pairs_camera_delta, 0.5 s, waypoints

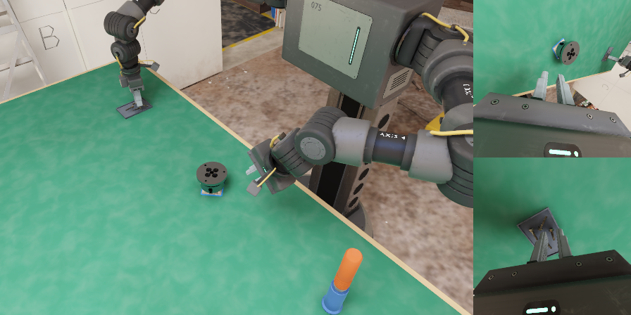R -364 -210 1321, 0 71 70, 43 63 -65, 19. L 43 45 874, -35 27 90, -51 -86 6, 18. Base. Camera 827, 0 -71 -71

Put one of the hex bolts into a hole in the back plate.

R: position x=-2 y=+19 z=+17 rotation rx=+0.0 ry=-5.0 rz=-4.4 grip=+6 | L: position x=+0 y=+1 z=+0 | base forward=+0 left=+0 turn_left=+0.0
